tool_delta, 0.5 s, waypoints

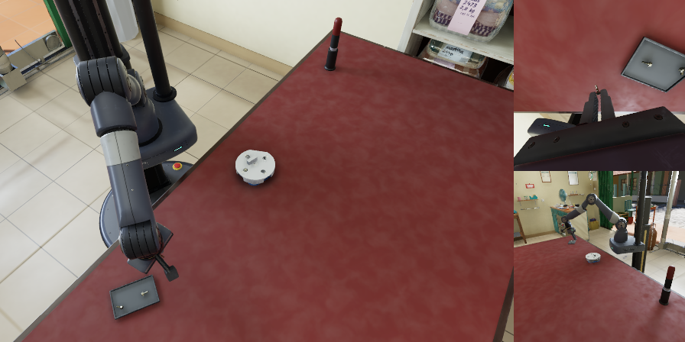R -257 894 438, -10 94 33, -50 24 -83, 8. Base. Camera 966, 0 78 62, 100 0 0

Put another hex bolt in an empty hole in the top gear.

R543339516533460546492 B500500500
